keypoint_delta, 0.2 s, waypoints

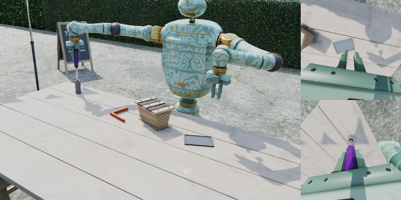R -503 433 1789, 0 100 0, 81 0 59, 28. L 347 454 1207, 1 100 0, 85 0 -53, 20. Base. Camera 692, 2 38 93, 100 -4 0

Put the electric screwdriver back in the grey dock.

R501507500522499517477499484 L500500500504500498497500502
